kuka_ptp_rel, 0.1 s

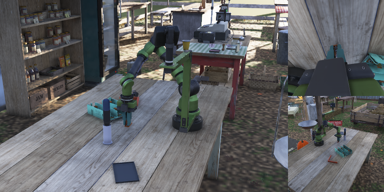R joints 25 45 74 123 -73 66 -28, 282 191 54, 0 0 -100, 100 2 0, 12. Camera -346 1702 771, 32 -89 -33, -94 -34 1

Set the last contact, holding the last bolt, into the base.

PTP_REL {A1 3.04, A2 -0.85, A3 1.76, A4 -1.49, A5 1.15, A6 2.14, A7 -7.52}
GRIP(0.2)
